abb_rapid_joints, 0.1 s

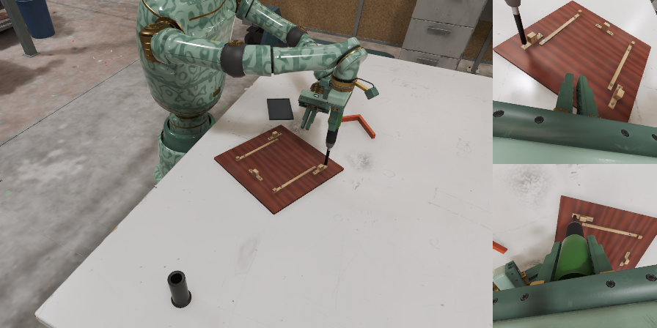R joints 111 16 -92 41 134 -116 64, 684 -205 189, 0 0 -100, -1 -100 0, 36. L joints 77 14 -75 71 123 -55 139, 574 -102 75, -2 -85 -53, -100 1 2, 7. Torso joints 217. Base. Camera 815 -1074 792, -32 66 -68, 90 44 0
T_ROB_R: MoveAbsJ [110.7,16.0,-92.1,40.6,133.6,-116.3,64.1], vmax, fine, tool0;
T_ROB_R: g_MoveTo 36.4;
T_ROB_L: MoveAbsJ [77.2,14.3,-74.7,71.1,122.8,-54.7,139.2], vmax, fine, tool0;
T_ROB_L: g_MoveTo 7.3;
Set_torso [217.4];
Set_base [0.0,0.0,0.0];

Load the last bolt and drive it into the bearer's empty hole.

T_ROB_R: MoveAbsJ [110.8,16.0,-92.2,40.8,133.7,-116.4,64.3], vmax, fine, tool0;
T_ROB_R: g_MoveTo 0.8;
T_ROB_L: MoveAbsJ [77.2,14.3,-74.7,71.2,122.7,-54.7,139.2], vmax, fine, tool0;
T_ROB_L: g_MoveTo 8.6;
Set_base [0.0,0.1,0.0];
